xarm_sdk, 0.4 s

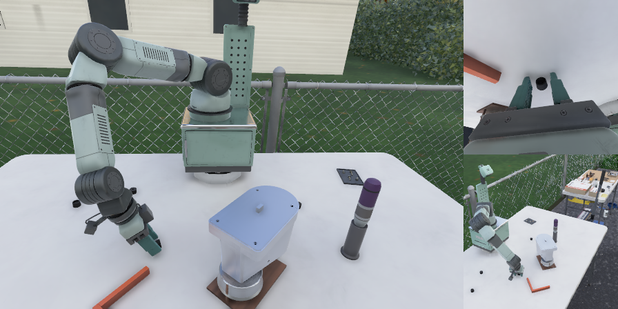R 399 -186 20, -13 38 -91, -94 -33 0, 38. Camera 923 -43 551, -89 10 -45, 9 100 4
arm.set_servo_cartesian([398.7, -186.5, 20.0, -179.9, 24.0, -70.7])
arm.set_gripper_position(347)

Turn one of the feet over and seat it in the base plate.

arm.set_servo_cartesian([397.9, -187.1, 17.6, -180.0, 24.0, -70.6])
arm.set_gripper_position(4)
